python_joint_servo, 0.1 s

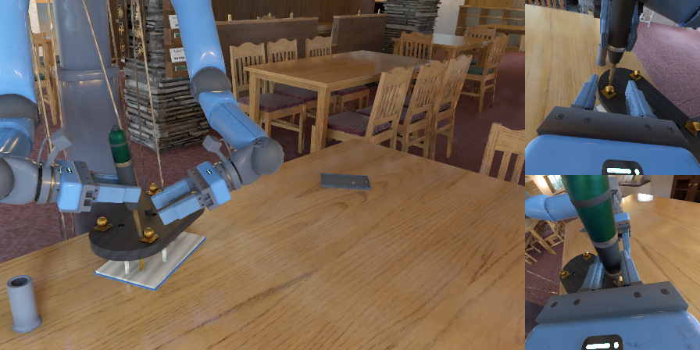R joints 17 14 81 75 -102 97, 528 -131 216, 10 96 -27, 99 -13 -9, 30. L joints -10 27 57 68 -90 86, 532 -72 164, -21 -91 -37, -98 20 6, 50. Torso joints 724. Base. Camera 1291 -403 573, -74 55 -38, 58 81 3
right.servo_j([0.298, 0.249, 1.408, 1.316, -1.779, 1.701])
right.gripper.move(0.030)
left.servo_j([-0.173, 0.463, 0.991, 1.180, -1.577, 1.508])
left.gripper.move(0.050)
torso.move(0.724)
base.move(0.000, 0.000, 0.000)

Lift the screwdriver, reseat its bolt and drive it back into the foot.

right.servo_j([0.299, 0.249, 1.413, 1.303, -1.780, 1.702])
right.gripper.move(0.000)
left.servo_j([-0.174, 0.464, 0.991, 1.180, -1.577, 1.509])
